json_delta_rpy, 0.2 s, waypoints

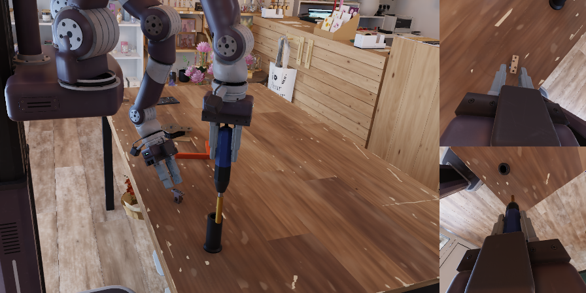R 300 -404 1071, 0 0 -100, 86 -50 0, 33. L 295 -60 819, 30 -49 -82, -85 -52 0, 30. Base. Camera -18 -1109 1426, 36 84 -40, 93 -37 7

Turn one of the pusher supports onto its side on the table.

{"right": {"position": {"x": 0.1, "y": -0.4, "z": 0.9}, "rotation": {"roll": 0.0, "pitch": 0.0, "yaw": -0.1}, "grip": 0.23}, "left": {"position": {"x": 4.7, "y": -10.4, "z": -24.2}, "rotation": {"roll": -0.1, "pitch": -0.1, "yaw": 0.0}}, "base": {"forward": 0.0, "left": -0.5, "turn_left": 0.0}}
